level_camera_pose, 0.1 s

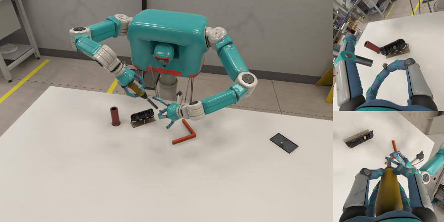R -109 621 877, 58 81 8, 63 -38 -67, 28, tips 0 -19 123, 21 0 122, 0 22 122, -21 0 122. L -13 758 890, -71 50 50, 58 0 81, 0, tips 0 6 111, 84 0 117, 0 -6 111, -84 0 117. Base. Camera 1649, 1 64 77, 100 -2 0
R473655469558581508563462433028t500500500i500500500m500500500r500500500 L497689472429550550558500581000t500500500i500500500m500500500r500500500 B500500500

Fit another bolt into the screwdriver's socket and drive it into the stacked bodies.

R473655469558581508563462433013t500526483i466498477m499465477r534498477 Lt500498498m500501500r501500500
